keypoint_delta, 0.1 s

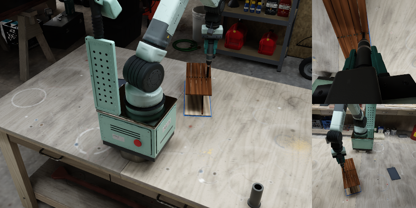R 254 727 1456, -1 100 0, 100 1 -8, 31. Camera 1003, -1 58 81, 100 1 0

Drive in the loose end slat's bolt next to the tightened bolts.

R499503499510500500490500501
